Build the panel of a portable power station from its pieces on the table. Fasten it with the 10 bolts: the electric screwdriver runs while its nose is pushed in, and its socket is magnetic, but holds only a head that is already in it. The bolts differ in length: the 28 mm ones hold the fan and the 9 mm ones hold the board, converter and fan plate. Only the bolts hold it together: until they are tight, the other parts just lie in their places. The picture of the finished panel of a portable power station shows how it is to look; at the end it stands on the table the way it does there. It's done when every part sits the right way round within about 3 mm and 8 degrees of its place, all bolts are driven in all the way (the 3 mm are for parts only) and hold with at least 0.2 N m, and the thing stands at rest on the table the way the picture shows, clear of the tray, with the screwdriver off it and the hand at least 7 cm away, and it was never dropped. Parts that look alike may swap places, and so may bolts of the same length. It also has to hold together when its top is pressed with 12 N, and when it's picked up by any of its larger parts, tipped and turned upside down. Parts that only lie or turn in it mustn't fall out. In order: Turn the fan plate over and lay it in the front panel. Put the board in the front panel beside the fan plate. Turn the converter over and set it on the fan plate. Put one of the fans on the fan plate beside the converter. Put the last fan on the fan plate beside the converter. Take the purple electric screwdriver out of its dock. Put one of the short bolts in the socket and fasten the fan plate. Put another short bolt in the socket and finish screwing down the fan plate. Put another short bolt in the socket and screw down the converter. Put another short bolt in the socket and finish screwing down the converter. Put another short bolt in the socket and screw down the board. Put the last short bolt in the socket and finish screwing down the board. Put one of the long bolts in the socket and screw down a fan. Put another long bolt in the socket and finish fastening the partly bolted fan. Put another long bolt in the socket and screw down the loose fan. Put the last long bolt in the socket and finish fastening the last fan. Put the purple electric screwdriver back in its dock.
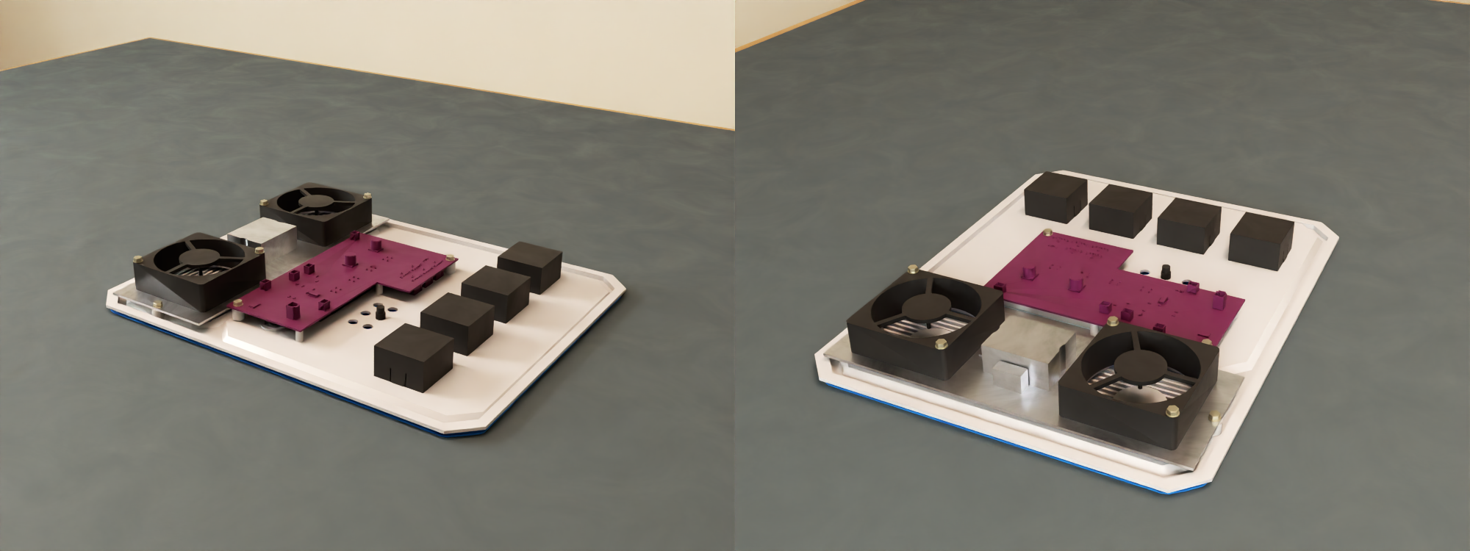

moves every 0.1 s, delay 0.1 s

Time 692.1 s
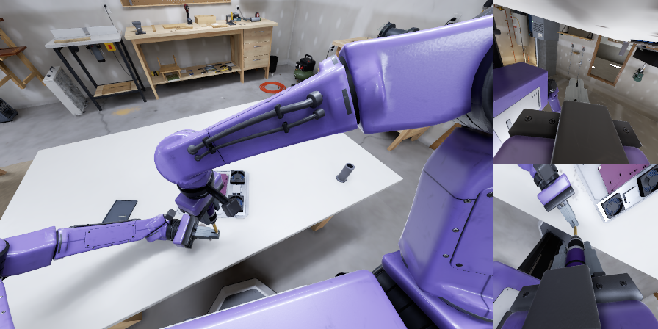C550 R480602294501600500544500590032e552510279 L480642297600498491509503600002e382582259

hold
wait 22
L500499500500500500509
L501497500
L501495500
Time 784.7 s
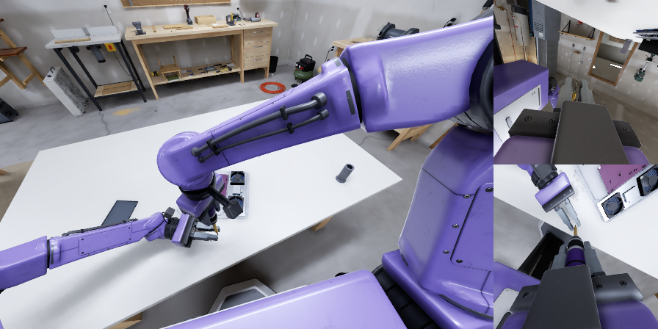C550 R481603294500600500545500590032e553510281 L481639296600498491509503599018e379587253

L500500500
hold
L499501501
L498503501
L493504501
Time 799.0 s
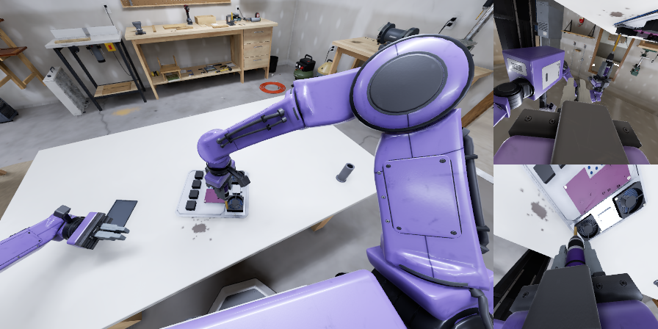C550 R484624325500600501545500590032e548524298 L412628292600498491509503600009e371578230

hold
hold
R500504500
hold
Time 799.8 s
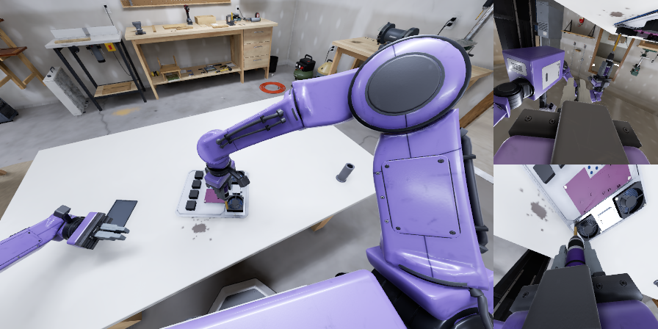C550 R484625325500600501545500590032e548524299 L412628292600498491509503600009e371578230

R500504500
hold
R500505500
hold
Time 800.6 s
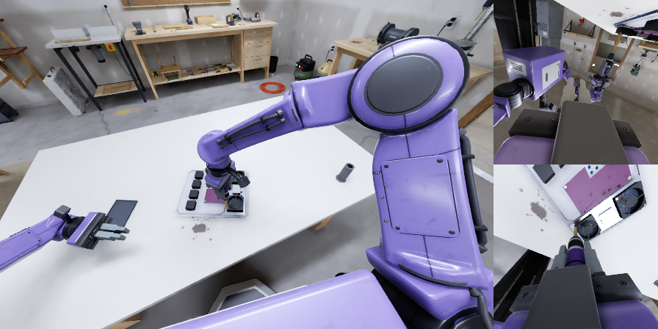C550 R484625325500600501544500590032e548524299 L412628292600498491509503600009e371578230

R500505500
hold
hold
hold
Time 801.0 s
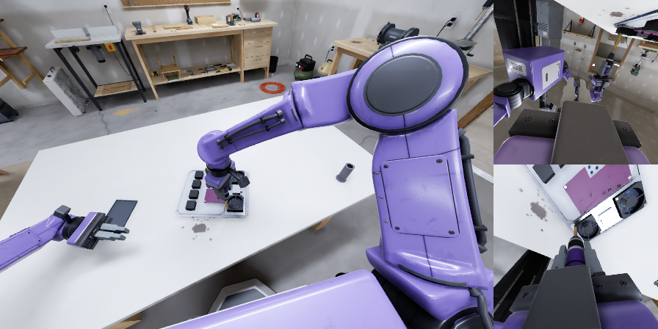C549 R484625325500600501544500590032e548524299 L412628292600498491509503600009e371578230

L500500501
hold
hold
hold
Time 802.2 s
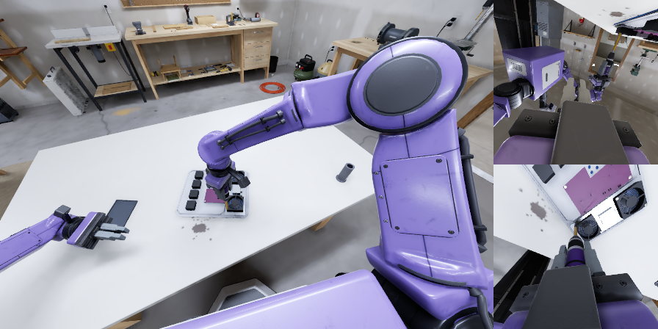C549 R484626325499600501545500590032e548524299 L412628292600498491509503600009e371578230

hold
hold
R500505500
hold
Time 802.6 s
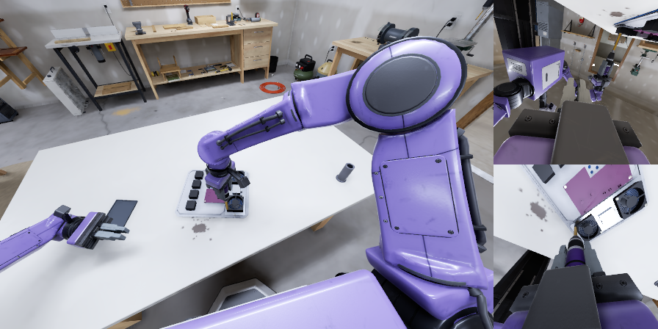C550 R484626325500600501545500590032e548524299 L412628292600498491509503600009e371578230

hold
hold
hold
hold
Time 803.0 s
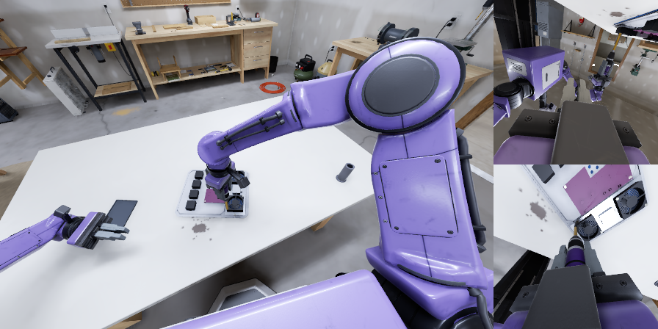C550 R484626325500600501545500590032e548524299 L412628292600498491509503600009e371578230

hold
R501505500
hold
hold
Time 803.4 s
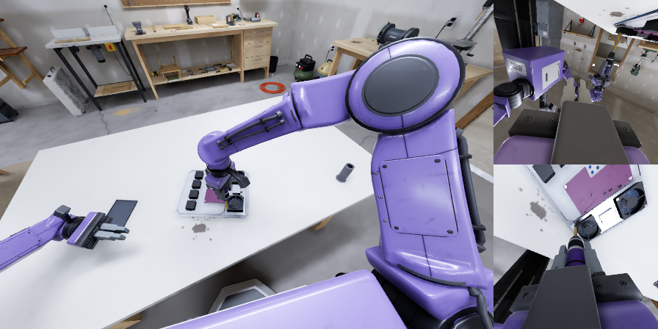C549 R484626325500600501544500590032e548524299 L412628292600498491509503600009e371578230

hold
hold
hold
hold
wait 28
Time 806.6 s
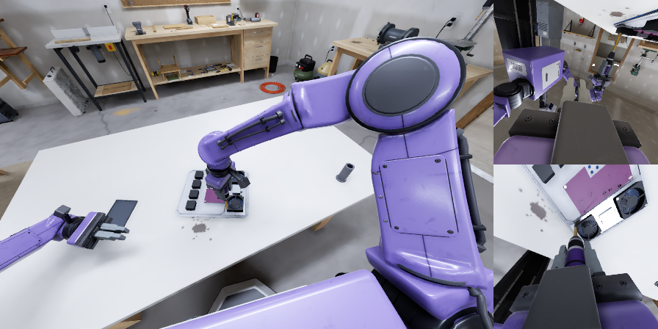C549 R484626325499600501545500590032e548524299 L412628292600498491509503600009e371578230

hold
hold
hold
hold
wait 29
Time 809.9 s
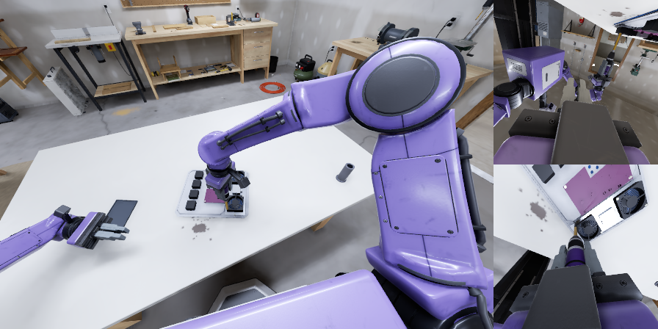C549 R484626325499600501545500590032e548524299 L412628292600498491509503600009e371578230

hold
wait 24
R500503500
R500499500
R500493500
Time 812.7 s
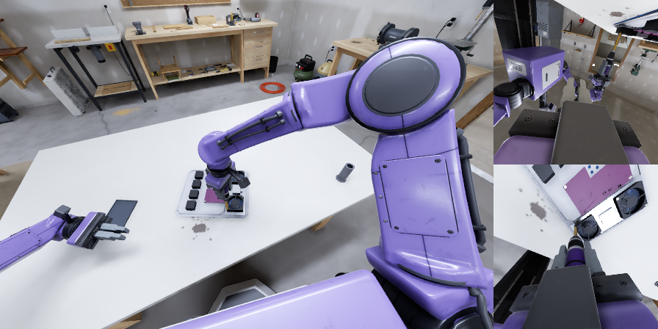C549 R484626325499600501545500590032e548524299 L412628292600498491509503600009e371578230

R501488500
R501480500
R501468501
R509465503500503500500
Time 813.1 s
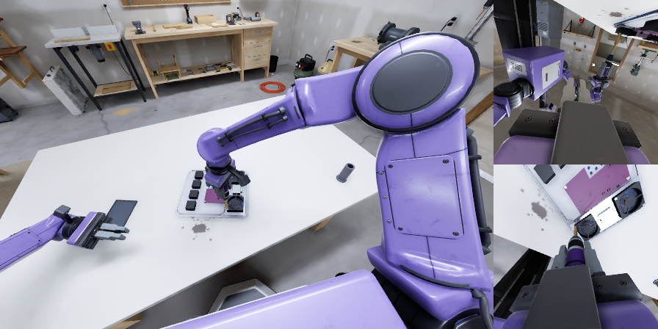C550 R485622324500600500544500590032e549523297 L412628292600498491509504600009e371578229

R524472508500509500500
R541482513500515500500e533489491
R553490517500519500500
R559493518500521500500
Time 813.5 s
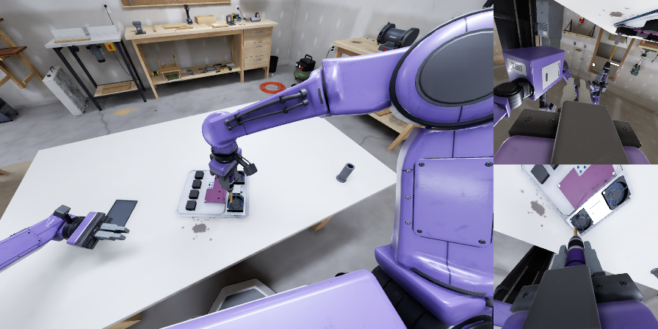C550 R492612327500600501552500585032e557518294 L412628292600497491509503600009e371578229

R561495518500522500500
R561495518500523499500
R561494519500523499500
R561494520500523499500e532498488
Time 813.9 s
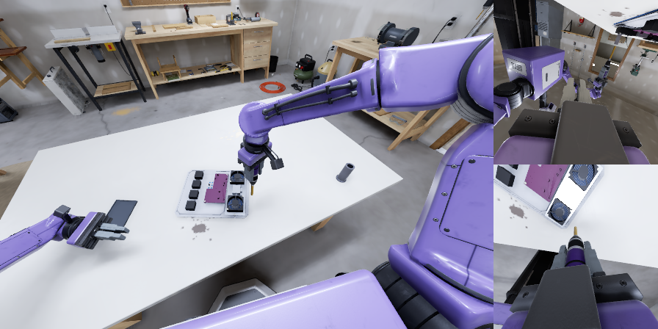C550 R512610333499600501573500569032e570515289 L412628292600498491509503600009e371578229

R561494519500522500500
R561495519500522500500
R561495520500522499500
R560495520500523499500
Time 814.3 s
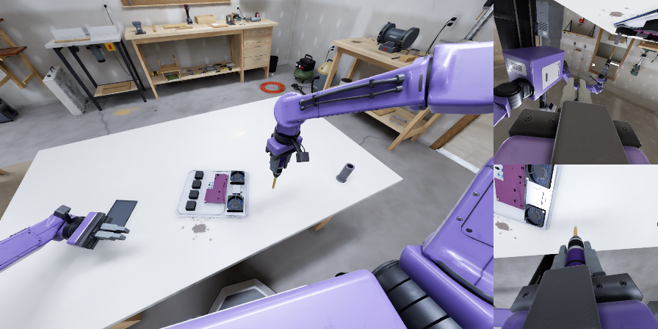C550 R533609340499600501589501546032e582515285 L412628292600498491509504600009e371578229

R560494520500523499500e520504492
R561494520500522499500
R561495520500522499500
R561495521500522499500
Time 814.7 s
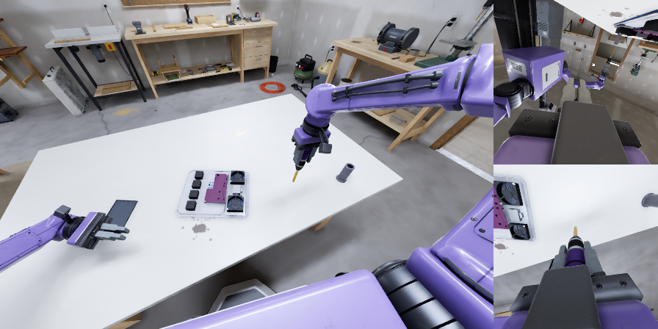C550 R554607347500600500598500521032e590516281 L412628292600498491509504600009e371578229

R561495520500523500500
R561494519500523500500e513508501
R561494519500523499500
R561495519500522499500
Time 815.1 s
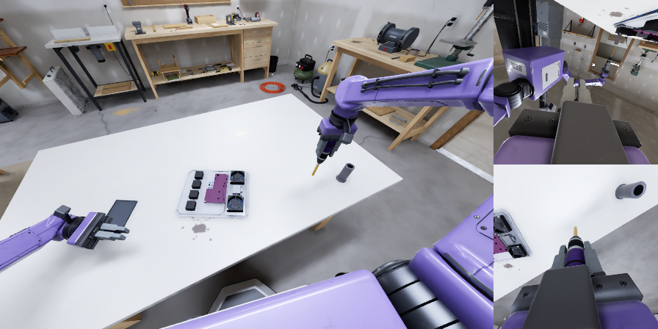C550 R575606354499600500600501493032e594518281 L412628292600498491509504600009e371578229

R561495520500522499500
R561495520500522499500e510513511
R561494520501522499500
R558494518501521499500
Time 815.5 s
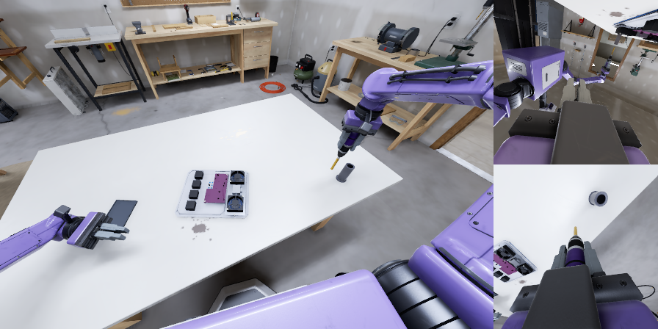C550 R596604361499600499594500467032e597521283 L412628292600498491509503600009e371578229

R552495515501519499500
R540495512500515499500
R525497508500509499500
R513497505500505499500
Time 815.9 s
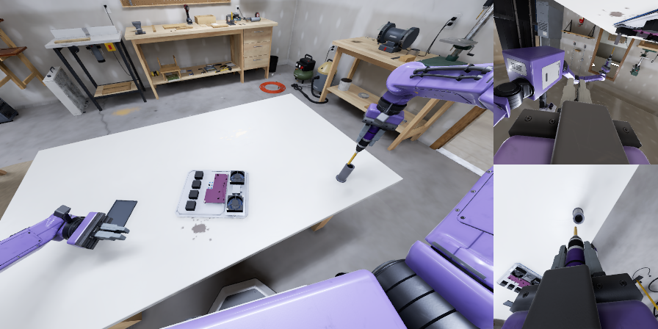C550 R614603367500600500584500446032e600527288 L412628292600498491509504600009e370578229

R507498503500503499500
R505498502500502500500
hold
hold
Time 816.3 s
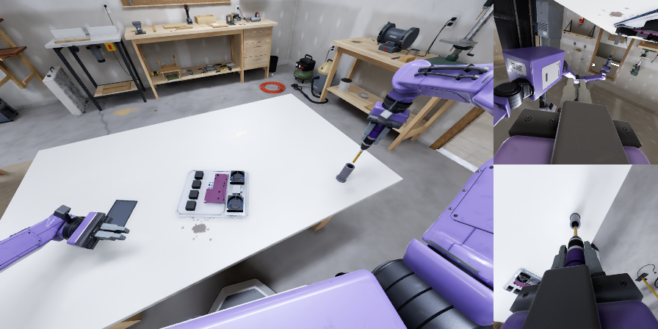C550 R618602369500600500581499441032e600529290 L412628292600498491509504600009e371578229

hold
hold
hold
hold
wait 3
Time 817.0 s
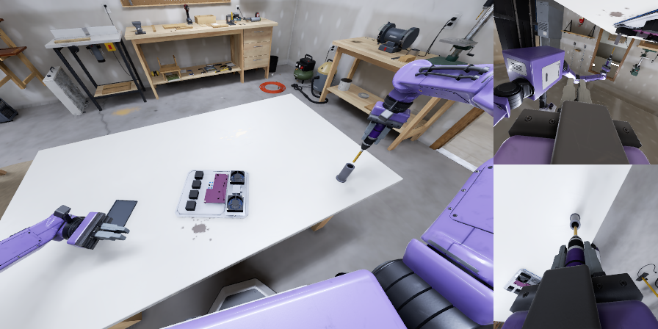C550 R618602369500600499581500441032e600529290 L412628292600498491509504600009e371578229

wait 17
R500500499
R499507499
R499517500
R499529500
R499537501e506512506
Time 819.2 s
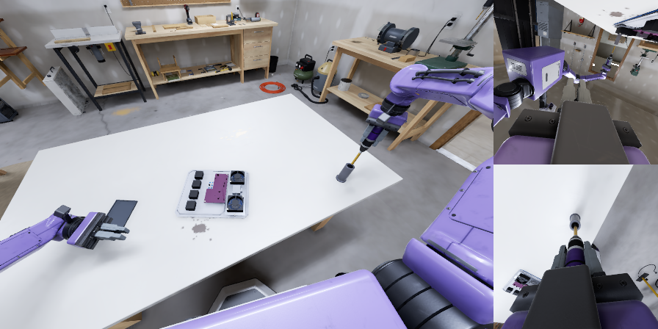C550 R618606369500600499581500441032e600529291 L412628292600498491509503600009e371578229

R500543500
R500544500
R500540500
R499533500
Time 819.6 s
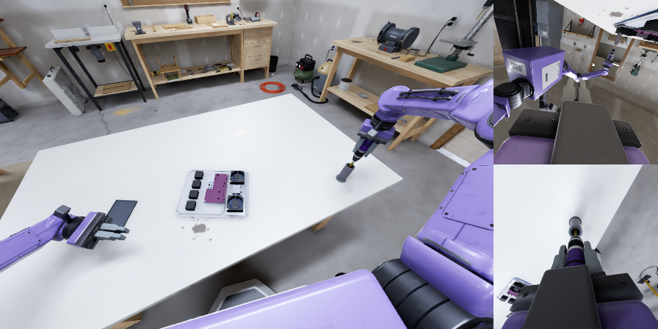C550 R618622369500600499581499441032e602534294 L412628292600498491509504600009e371578229

R499523500
R499516499
R500508499
hold
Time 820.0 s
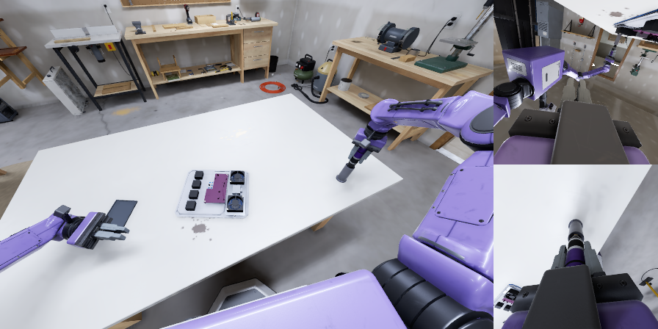C550 R618630369500600499581500441032e602538297 L412628292600498491509504600009e371578229

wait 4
R500499500
R500500500
R500502500
R499503500
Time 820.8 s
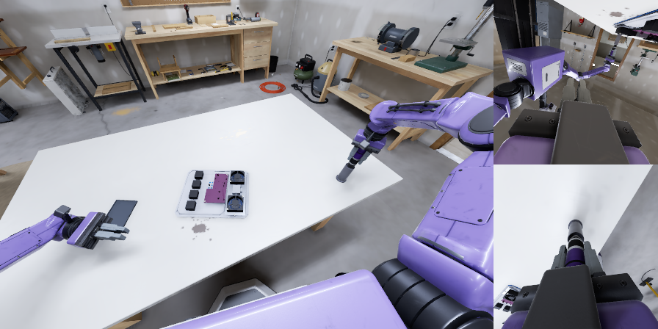C550 R618631369500600499581500441032e602538297 L412628292600498491509504600009e371578229

R499503500
hold
R500499500
hold
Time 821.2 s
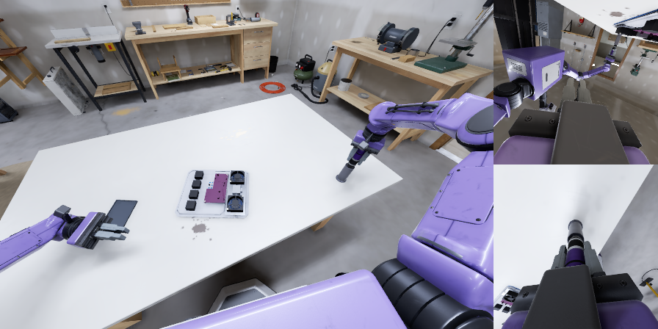C550 R618632370500600499581499441032e602539298 L412628292600498491509503600009e371578229

hold
hold
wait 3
R500499500500500500530
hold
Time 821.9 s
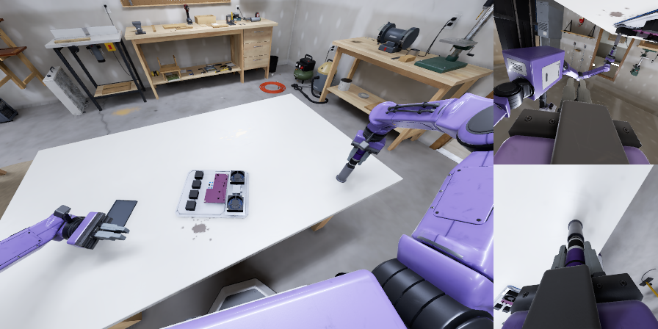C550 R618632369500600499581500441038e602539298 L412628292600498491509503600009e371578229

R500500500
hold
hold
R500495500
R500486499
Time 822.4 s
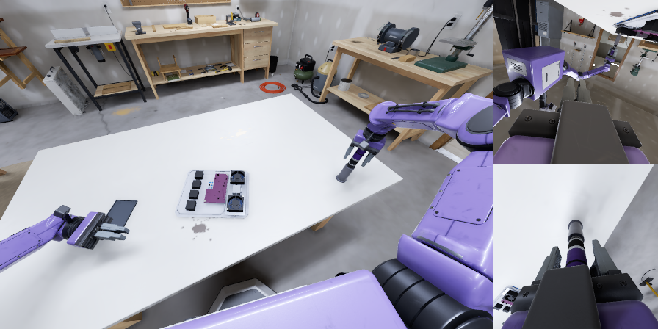C550 R618632369500600499581500441062e602539298 L412628292600498491509503600009e371578229

R500473499
R500462499
R500455500
R499452501
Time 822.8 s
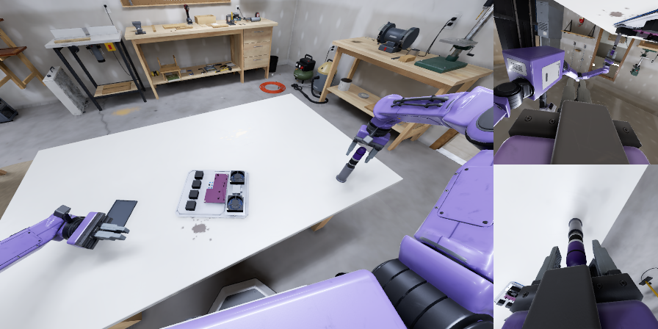C550 R618624369500600500581500441062e602535295 L412628292600498491509503600009e371578229

R500453501
R500456500
R500465499500500500500
R500475500
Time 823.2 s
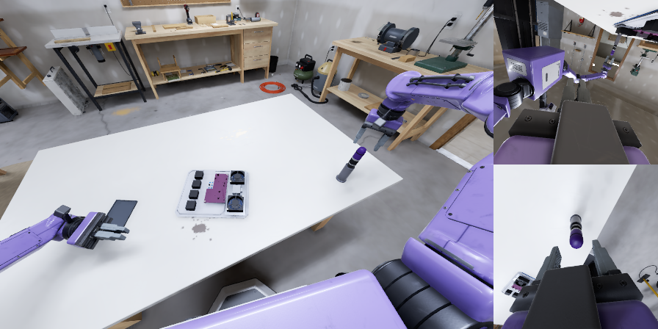C550 R618607370500600500581500441062e600530292 L412628292600498491509503600009e371578229

R500486500
hold
hold
hold
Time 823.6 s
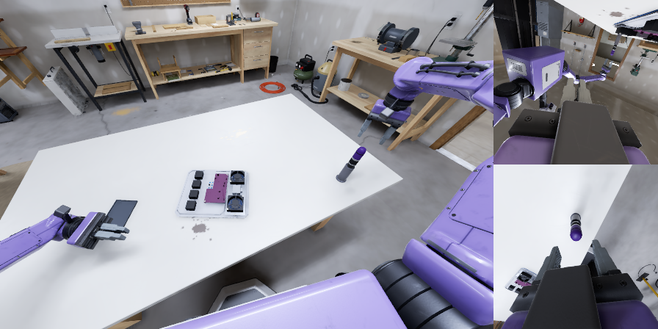C550 R618601370500600500581500441062e599528291 L412628292600498491509503600009e371578229

hold
hold
hold
hold
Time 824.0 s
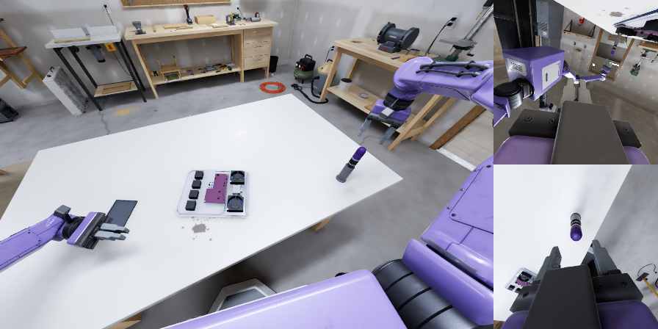C550 R618601370500600500581500441062e599528291 L412628292600498491509503600009e371578229

hold
hold
hold
hold
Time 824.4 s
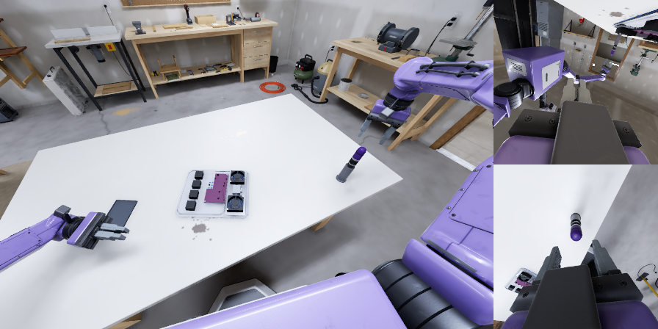C550 R618601370500600500581500441062e599528291 L412628292600498491509503600009e371578229

done
